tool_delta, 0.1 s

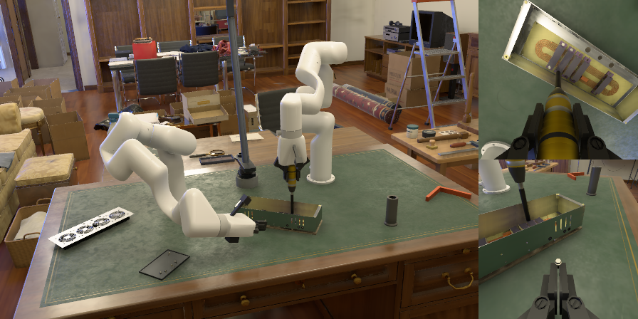R 31 785 1407, 82 31 48, 50 0 -86, 2. L 161 669 1572, 0 100 0, -99 0 -17, 32. Camera 856, -2 36 93, 100 5 0

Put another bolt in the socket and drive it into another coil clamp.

R500500500500500500499 L500499502500499500468
